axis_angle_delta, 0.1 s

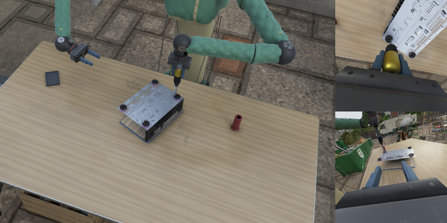R 685 -374 216, 17 98 -8, 99 -17 -1, 56. L 676 95 272, 0 0 -100, 0 -100 0, 37. Base. Camera 1972 364 1554, -62 -15 -77, -31 95 7

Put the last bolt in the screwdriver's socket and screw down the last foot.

right position: 0.0 0.0 0.0
left position: 0.0 0.1 -0.3; rotation: -0.72 -0.67 -0.17 0.1; gripper: 0.1
base: 0.0 0.0 0.0
